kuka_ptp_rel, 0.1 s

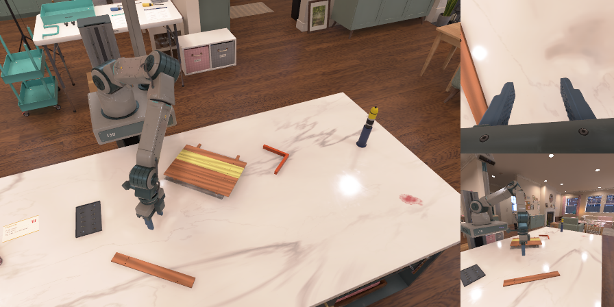R joints -33 62 -46 96 -122 -47 93, 607 13 97, 3 -3 -100, -74 67 -4, 55. Torso joints 592. Base. Camera 1292 34 1047, -66 26 -70, 38 92 -1

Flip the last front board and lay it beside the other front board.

PTP_REL {A1 2.77, A2 1.07, A3 -0.03, A4 -2.07, A5 -0.40, A6 -1.34, A7 -1.52}
GRIP(61.8)
